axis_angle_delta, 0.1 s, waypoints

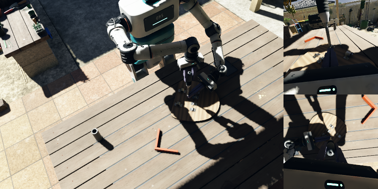R 477 -32 231, -1 0 -100, -26 -96 0, 31. L 473 -19 50, 0 -97 -24, -100 0 0, 2. Base. Camera 1113 -584 1287, -54 21 -81, 51 85 -12

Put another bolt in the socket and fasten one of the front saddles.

right position: 0.1 0.1 -0.9; rotation: 0.00 -0.12 0.99 0.6; gripper: 2.2
left position: 0.0 0.0 0.0; rotation: 0.99 -0.12 0.12 0.8; gripper: 0.0
base: 0.0 0.0 0.0
